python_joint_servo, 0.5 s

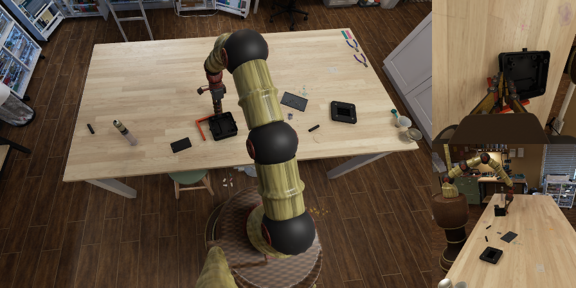R joints -11 56 5 81 -1 55 90, 637 115 64, -28 -8 -96, -94 -20 29, 2. Torso joints 260. Base. Camera 42 188 968, 41 -4 -91, -9 -100 0
arm.servo_j([-0.195, 0.969, 0.085, 1.413, -0.024, 0.959, 1.575])
arm.gripper.move(0.002)
torso.move(0.260)
base.move(0.000, 0.000, 0.000)

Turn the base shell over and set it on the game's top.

arm.servo_j([-0.245, 0.974, 0.087, 1.401, -0.018, 0.966, 1.531])
arm.gripper.move(0.000)
